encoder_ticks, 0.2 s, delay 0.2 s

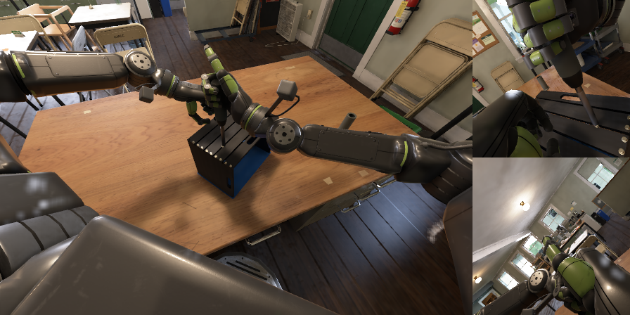R joints 83 13 -94 107 136 24 29, 373 237 400, -37 92 10, 92 35 17, 0, tips 64 95 80, 22 34 63, 6 32 58, -12 29 54, -28 42 70. L joints -53 111 41 106 151 -38 -56, 447 232 240, 0 -34 -94, -53 80 -29, 2, tips 18 -34 106, 18 -59 108, 7 -43 74, -10 -40 66, -21 -39 59. Torso joints 408. Base. Camera 91 28 608, 56 20 -81, 35 -94 0
2990,2198,983,3267,3597,2322,2383,0,64,95,80,22,34,63,6,32,58,-12,29,54,-28,42,70,1447,3308,2519,3254,3763,1613,1408,2,18,-34,106,18,-59,108,7,-43,74,-10,-40,66,-21,-39,59,408,0,0,2048

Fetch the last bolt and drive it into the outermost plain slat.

2972,2201,988,3267,3579,2319,2386,0,64,95,80,22,36,62,5,35,56,-12,32,50,-28,41,68,1446,3309,2520,3253,3764,1613,1408,2,18,-34,106,18,-60,108,6,-43,74,-10,-40,66,-21,-39,59,408,0,0,2048
